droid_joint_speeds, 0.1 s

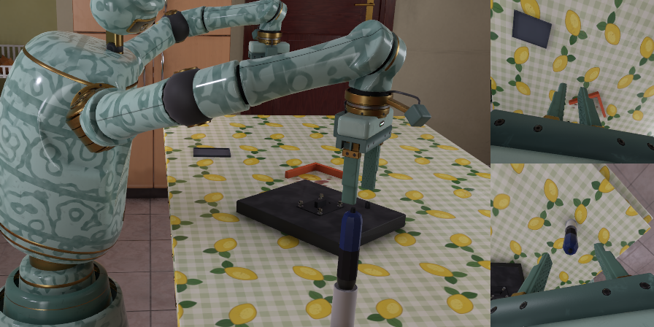R joints 144 57 -115 43 -135 139 -32, 538 -600 268, 0 0 -100, -63 -78 0, 70. L joints 139 55 -107 83 150 -125 -17, 570 379 231, 0 0 -100, 100 4 0, 20. Torso joints 165. Base. Camera 211 -1537 617, 15 94 -31, 99 -14 4

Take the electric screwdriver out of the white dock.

[0.00, 0.09, 0.02, 0.19, 0.03, -0.06, -0.07, 0.35, 0.01, 0.00, 0.00, 0.01, 0.00, 0.00, 0.01, 0.82, 0.000, 0.000, 0.000, 0.00]
